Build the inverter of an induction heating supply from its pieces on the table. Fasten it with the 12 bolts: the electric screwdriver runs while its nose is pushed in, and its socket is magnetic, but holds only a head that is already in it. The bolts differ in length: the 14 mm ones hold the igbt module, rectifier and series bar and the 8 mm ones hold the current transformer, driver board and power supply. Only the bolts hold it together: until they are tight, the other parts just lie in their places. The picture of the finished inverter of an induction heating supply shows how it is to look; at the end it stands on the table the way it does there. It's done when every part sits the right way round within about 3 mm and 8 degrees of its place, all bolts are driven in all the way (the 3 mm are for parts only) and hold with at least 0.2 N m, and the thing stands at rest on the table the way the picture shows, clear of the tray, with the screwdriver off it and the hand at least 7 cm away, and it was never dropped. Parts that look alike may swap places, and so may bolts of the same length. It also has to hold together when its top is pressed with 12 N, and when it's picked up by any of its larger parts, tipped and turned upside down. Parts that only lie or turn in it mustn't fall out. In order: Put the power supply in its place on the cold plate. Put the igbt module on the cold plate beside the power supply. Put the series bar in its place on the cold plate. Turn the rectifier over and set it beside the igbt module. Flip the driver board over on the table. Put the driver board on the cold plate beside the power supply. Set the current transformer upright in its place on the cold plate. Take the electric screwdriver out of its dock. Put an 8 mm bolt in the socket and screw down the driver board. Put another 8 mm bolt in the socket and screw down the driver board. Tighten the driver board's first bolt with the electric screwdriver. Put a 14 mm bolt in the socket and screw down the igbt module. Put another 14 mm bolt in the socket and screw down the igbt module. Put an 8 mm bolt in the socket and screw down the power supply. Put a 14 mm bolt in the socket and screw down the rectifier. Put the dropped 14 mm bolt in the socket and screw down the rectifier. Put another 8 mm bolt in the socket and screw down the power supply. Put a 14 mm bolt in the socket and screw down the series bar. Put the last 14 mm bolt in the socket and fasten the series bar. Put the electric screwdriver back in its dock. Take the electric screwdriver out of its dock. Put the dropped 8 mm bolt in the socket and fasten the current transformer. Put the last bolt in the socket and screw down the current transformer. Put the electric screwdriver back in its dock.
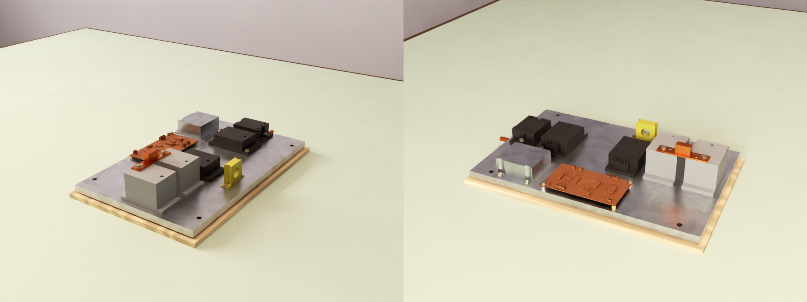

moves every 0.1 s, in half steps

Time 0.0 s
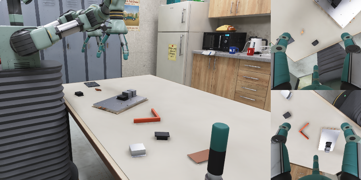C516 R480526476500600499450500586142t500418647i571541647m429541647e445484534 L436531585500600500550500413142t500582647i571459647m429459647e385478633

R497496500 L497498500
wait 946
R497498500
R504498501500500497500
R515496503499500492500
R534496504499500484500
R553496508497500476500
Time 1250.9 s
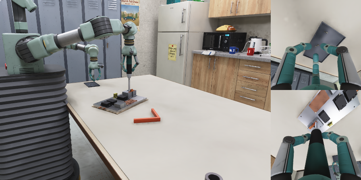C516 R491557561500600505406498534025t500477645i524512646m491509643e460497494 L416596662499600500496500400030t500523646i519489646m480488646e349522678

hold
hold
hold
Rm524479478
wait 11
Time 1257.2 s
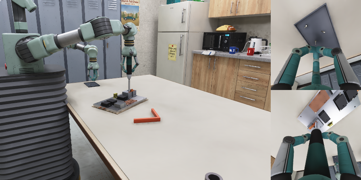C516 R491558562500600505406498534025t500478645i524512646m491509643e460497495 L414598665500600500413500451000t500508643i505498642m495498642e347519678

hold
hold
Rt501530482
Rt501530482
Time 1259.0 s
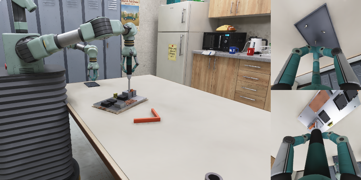C516 R491558562500600505406498534025t500477645i524512646m492509643e460497495 L414598665500600500413500451000t500508643i505498642m495498642e347519678

R500506497
R500522497
R497538498
R497548498t501530482e508524506
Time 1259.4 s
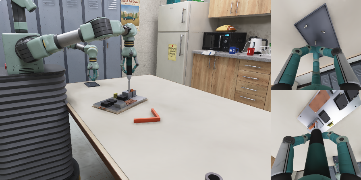C516 R491559562500600506406498534025t500478645i524512646m492509643e460498494 L414598665500600500413500451000t500508643i505498642m495498642e347519678

R498556496t500529484i461479473m527480475
R501558496
hold
hold
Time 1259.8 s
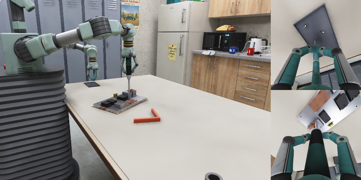C516 R490560562501600505406500534025t500478645i524512645m492510643e460498495 L414597665500600500413500451000t500508643i505498642m495498642e348519678

hold
R502556494
hold
R502558494
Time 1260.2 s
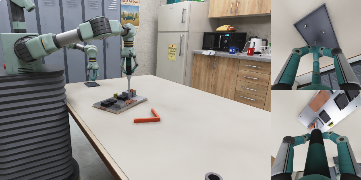C516 R491560562501600505406499534025t500478645i524512645m492510643e460498496 L414598665500600500413500451000t500508643i505498642m495498642e348519678

hold
hold
hold
hold
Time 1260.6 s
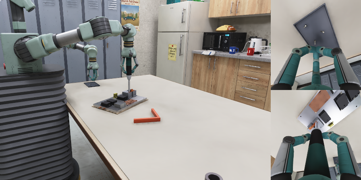C516 R491560562501600505406499534025t500478645i524512645m492510643e460498496 L414597665500600500413500451000t500508643i505498642m495498642e348519678

hold
R500558493
hold
hold
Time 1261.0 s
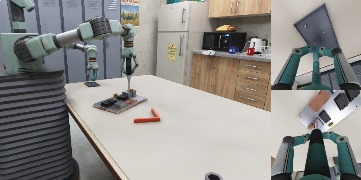C516 R491560562501600505406499534025t500478645i524512645m493510643e460498496 L414597665500600500413500451000t500508643i505498642m495498642e348519678

Ri461479473
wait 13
R500560493t500520491i472485486m518486486
Rt500505498i493496498m505496497
Rt500499500i500500501m499500500
Rt500498500i501501500m498501500
Rt500497500i502501500m497501500
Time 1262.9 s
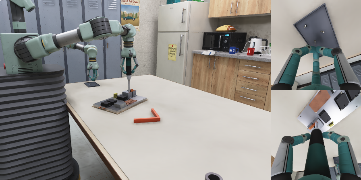C516 R491560562501600505406500534030t500475645i526514646m491511643e460498496 L414597665500600500413500451000t500508643i505498642m495498642e348519678

Rt500495500i504502500m493503501
Rt500491501i505504500m484506502
Rt500494501m485505503
Rt500497501i500501500m488503502
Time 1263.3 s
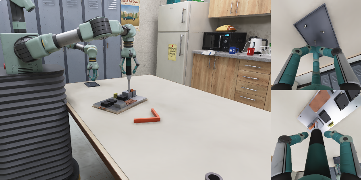C516 R491560562501600505406500534048t500467646i531517646m477516645e460498496 L414597665500600500413500451000t500508643i505498642m495498642e348519678

Rt500500501i498499501m494501502
Rm497500501
hold
Ri499500500m499500500
Rm499500500
hold
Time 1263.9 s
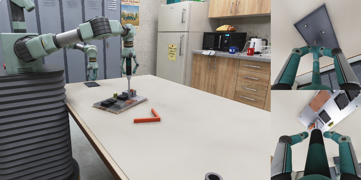C516 R491560562501600505406500534049t500468646i528516647m472517646e460498496 L414597665500600500413500451000t500508643i505498642m495498642e348519678

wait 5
Rt500505500i495497500m504497500
hold
Rt500505500i495497500
Rt500505500i499500499m504498500
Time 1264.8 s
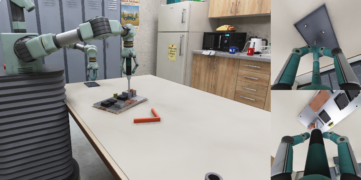C516 R490560562501600505406500534040t500473646i525514647m476514646e460498496 L414597665500600500413500451000t500508643i505498642m495498642e348519678

Rt500505500m504498500
Rt500505500m504498500
Rt500499500m504498500
Ri500499500m504498500
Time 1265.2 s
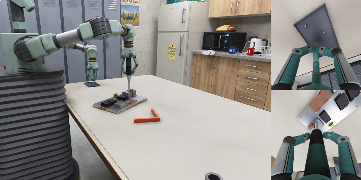C516 R491560562502600505406500534036t500475647i526515647m480512647e460498496 L414597665500600500413500451000t500508643i505498642m495498642e348519678

Rm504498500
Rm504497500
Rm504497500
Rm504497500
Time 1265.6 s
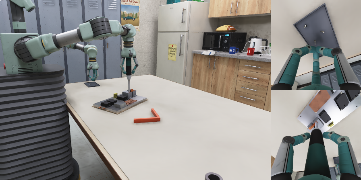C516 R491560562501600505406500534033t500474647i526515647m485509647e460498496 L414597665500600500413500451000t500508643i505498642m495498642e348519678

Rm504498500
Rm505498500
Rm505498500
Rm505497500
Rt500508498i490495497m509495495
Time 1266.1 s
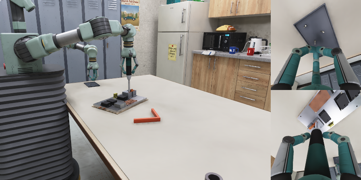C516 R491560562501600505406500534030t500474647i526515647m489507648e460498496 L414597665500600500413500451000t500508643i505498642m495498642e348519678

Rt500520491i475486488m523487483
Rt500530483i464479475m534481468
Rt500531481i463478472m535480465
R501558491t500530482i463478473
Rm534480466
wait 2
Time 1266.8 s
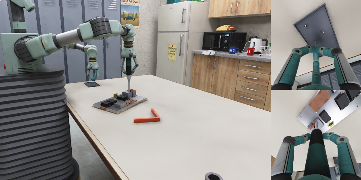C516 R491560562501600505406500534024t500477646i523514646m491505646e460498496 L414597665500600500413500451000t500508643i505498642m495498642e348519678

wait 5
R501556491
R500546493 L502504497500498500500
R500532493 L502510497500496500500
R500508493 L502518497500494500500
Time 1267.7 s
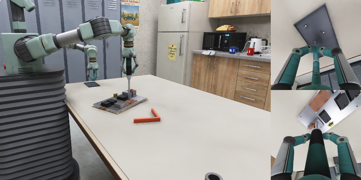C516 R491560562501600505406499534024t500477646i523514646m490505646e460498496 L414598665500600500413500450000t500508643i505498642m495498642e348520678

R500484493 L501522498500492500500
R500458493 L500522497
R497436493 L497520498500496500500
R496428495 L495514497
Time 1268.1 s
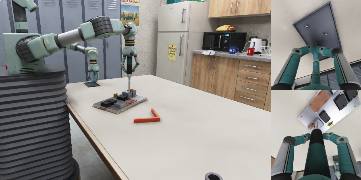C516 R492557562499600505406498534024t500477646i522515646m490505646e460496495 L415602665500600500415500447000t500508643i505498642m495498642e348522678

R494432498
R496456499500500500500 L496504499
hold
R498490499
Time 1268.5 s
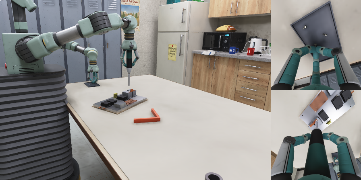C516 R491549562499600505406498534024t500477646i522515646m490505646e458491496 L414603665500600500415500447000t500508643i505498642m495498642e348522678

hold
hold
hold
hold
hold
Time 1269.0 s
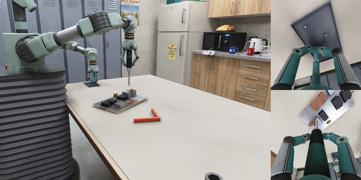C516 R491548562499600505406497534024t500477646i522515646m490505646e458491496 L414603665500600500415500447000t500508643i505498642m495498642e348522678

hold
hold
hold
hold
hold
hold
Rm535481467
hold
hold
Ri464477473
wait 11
L498498499
L498500499
Lt500490495i487507492m513507492
L498500499t500488493i484508489m516508489
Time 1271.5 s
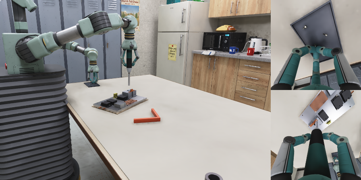C516 R491548562499600505406497534024t500477646i522515646m490505646e458491496 L414604665500600500415500447000t500508643i505498642m494498642e348523678

Lt500486492i483509488m518509487
hold
hold
hold
Li482509488
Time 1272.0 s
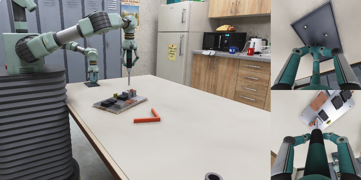C516 R491548562499600505406497534024t500477646i522515646m490505646e458491496 L414604665500600500415500447000t500508643i505498642m494498642e348523678

hold
hold
Lt500485491
Li482509487
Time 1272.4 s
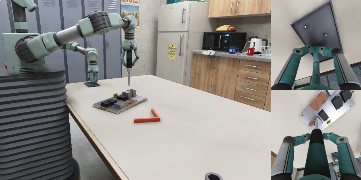C516 R491548562499600505406497534024t500477646i522515646m490505646e458491496 L414604665500600500415500447000t500508643i505498642m494498642e348523678

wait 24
Rm535482467
hold
Rt500529483
hold
hold
hold
hold
hold
hold
hold
hold
hold
hold
hold
hold
hold
hold
hold
hold
hold
hold
hold
L498494499
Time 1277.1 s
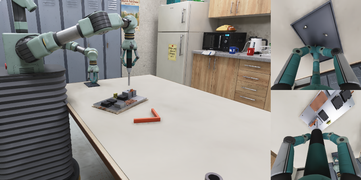C516 R491548562499600505406497534024t500477646i523515646m491505646e458491496 L414604665500600500415500447000t500508643i505498642m494498642e348523678

L498486499
L498476499
L498470499
L497470498
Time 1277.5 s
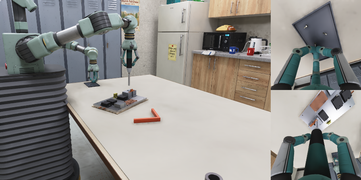C516 R491549562499600505406497534024t500477646i523515646m491505646e458491496 L414601665500600500415500447000t500508643i505498642m494498642e348521678

L497476498
hold
hold
Ri464476472
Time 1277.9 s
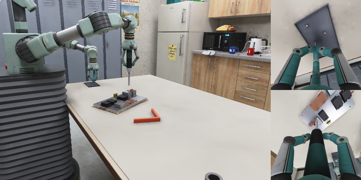C516 R491548562499600505406497534024t500477646i523514646m491505646e458491496 L414599665500600500415500447000t500508643i505498642m494498642e347520678

hold
hold
Rm534481467
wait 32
L498496499t500489494i486507491m515507491
L498496499500496500500t500491495i489506493m512505493
L500494497500494500500m512506492
L500494497500492500500t500491495m512506493
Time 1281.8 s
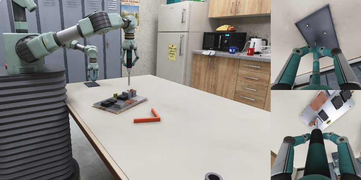C516 R491548562499600505406497534024t500477646i523514646m490505646e458491496 L414598665499600500416499445000t500508644i505498643m494498643e347520678

L500494497500492500500i489505493m511505493
L500494500500492500500t500492496i490505494m511505494
L500494500500492500500m510505494
Li491504495m510504495
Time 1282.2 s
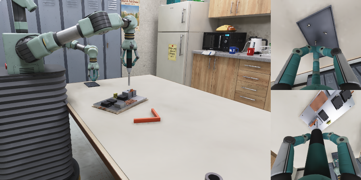C516 R491548562499600505406497534024t500477646i523514646m490505646e458491496 L415598665499600500419499442000t500508644i505498643m494498643e348520678

Lt500504502i505496503m496496503
hold
Lt500503502i504497503
Ri464477472
hold
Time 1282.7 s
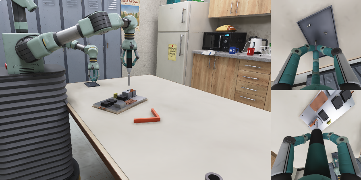C516 R491548562499600505406497534024t500477646i523514646m490505646e458491496 L415598665499600500419499441008t500512647i510494647m490494646e348519678

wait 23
L498502499
L497508498
L497516498
L497520498
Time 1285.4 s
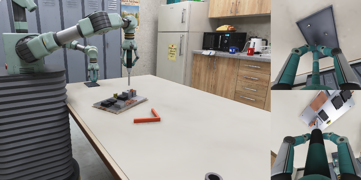C516 R491548562499600505406497534024t500477646i523514646m490505646e458491496 L414599665499600500419499441008t500512647i510494647m490494646e348520678

L498522499501500498500
L498520499
L498516499
hold
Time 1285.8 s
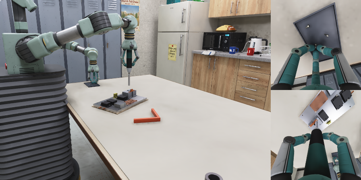C516 R491549562499600505406497534024t500477646i523514646m490505646e458491496 L414603665500600500419500441008t500512647i510494647m490494646e348522678

Rt501529483 L498504499
Rt501529483
Rt501529483
Rt501529483
Rt501529483
Rt501529483
Rt501529483
Rt501529483 Lt500501500
Rt501529483 Li501500500
Rt501529483 Lt500496500i496502500m503502500
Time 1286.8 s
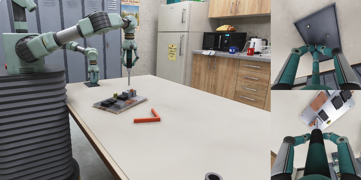C516 R491549562499600505406497534024t500477646i523514646m490505646e458491496 L415603665500600500419500441007t500512646i510494646m490494646e348523678

Rt501529483
Rt501529483 Lt500496500i496502500m504502500
Rt501529483 Lt500496500i496502500m504502500
Rt501529483 Lt500496500i496502500m504502500
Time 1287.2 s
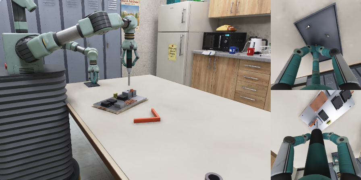C516 R491548562499600505406497534024t500477646i523514646m490505646e458491496 L415603665500600500419500441000t500508647i507496647m493496647e348523678

Rt501529483 Lt500493497i491505495m509505495
Rt501529483 Lt500484491i480511486m519511486
Rt501529483 Lt500477485i472516477m527516477
Rt501529483 L496500499i474514479
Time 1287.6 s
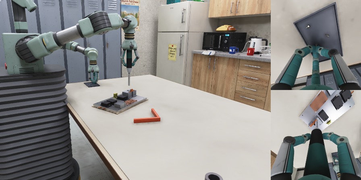C516 R491549562499600505406497534024t500477646i523514646m490505646e458491496 L415603665500600500419500441000t500505646i505499646m494496646e348523678

Rt501529483 L497494498m526515479
Rt501529483 L497486498t500480487
Rt501529483 L497476498
Rt501529483 L498470499
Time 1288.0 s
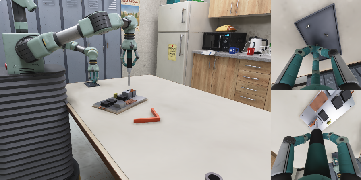C516 R491549562499600505406497534024t500477646i523514646m490505646e458491496 L414601665500600500419500441000t500505646i505499646m495496646e348522678

Rt501529483 L497470500m526516479
Rt501529483 L497476500
Rt501529483
Rt501529483
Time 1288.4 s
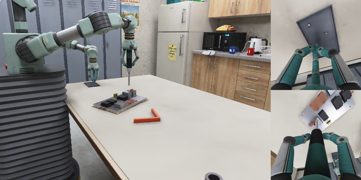C516 R491548562499600505406497534024t500477646i523514646m490505646e458491496 L414598665500600500419500441000t500505646i505499646m495496646e347520678

Rt501529483
Rt501529483
Rt501529483
Rt501529483
Rt501529483
Rt501529483
Rt501529483
Rt501529483
Rt501529483
Rt501529483
Rt501529483
Rt501529483
Rt501529483m534482468
Rt501529483
Rt501529483
Rt501529483
Rt501529483
Rt501529483
Rt501529483
Rt501529483
Rt501529483
Rt501529483
Rt501529483
Rt501529483
Rt501529483
Rt501529483
Rt501529483
Rt501529483
Rt501529483
Rt501529483
Rt501529483
Rt501529483
Rt501529483
Rt501529483
Rt501529483i464476471
Rt501529483
Rt501529483
Rt501529483
Rt501529483
Rt501529483
Rt501529483
Rt501529483
Rt501529483 L500496497
R492496501502502501500t501529483 L500490497
R487496505503502502500t501529483 L500482493500498500500
R476494510508504506500t501529483 L504472483497496498500
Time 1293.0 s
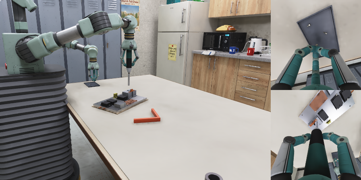C516 R491549562499600506406497534024t500477646i523514646m490505646e458491495 L415597665500600500419500441000t500505646i505499646m495496646e347519678

R467494516513506506500t501529483 L510466468492492497500
R455492522518510510500t501529483 L518460449489488495500
R445492530521512512500t501529483 L528458429484484491500
R433492536525516517500t501529483 L536462410480478491500
